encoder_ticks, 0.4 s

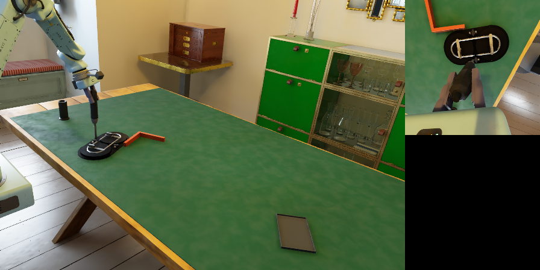R joints -17 29 12 108 -54 57 -81, 528 141 197, 19 -33 -92, -86 -50 0, 28. Torso joints 493. Base. Camera -91 -993 640, 69 59 -42, 68 -73 8
1858,2375,2181,3280,1436,2697,1123,28,493,0,0,2048

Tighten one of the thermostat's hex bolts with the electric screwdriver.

1859,2372,2181,3284,1437,2695,1124,0,492,0,0,2048
